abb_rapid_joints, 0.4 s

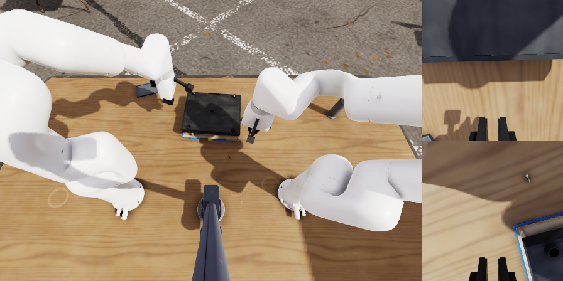R joints 55 -33 -19 162 -14 51 -112, 284 -165 135, 1 0 -100, 36 93 0, 10. L joints -19 -1 41 137 -2 45 -73, 445 180 122, 0 4 -100, -99 11 0, 10. Head 0 63. Camera -97 0 788, 45 0 -89, 0 -100 0
T_ROB_R: MoveAbsJ [54.8,-33.1,-19.2,161.7,-13.9,50.9,-111.5], vmax, fine, tool0;
T_ROB_R: g_MoveTo 10.0;
T_ROB_L: MoveAbsJ [-18.7,-1.5,40.9,137.0,-2.1,44.9,-72.6], vmax, fine, tool0;
T_ROB_L: g_MoveTo 10.0;
Set_head [-0.1,63.0];

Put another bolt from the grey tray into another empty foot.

T_ROB_R: MoveAbsJ [68.0,-25.1,-17.2,164.3,-11.1,40.2,-123.6], vmax, fine, tool0;
T_ROB_L: MoveAbsJ [-23.2,7.8,34.1,129.2,-8.1,45.0,-60.2], vmax, fine, tool0;
Set_head [-0.2,63.0];
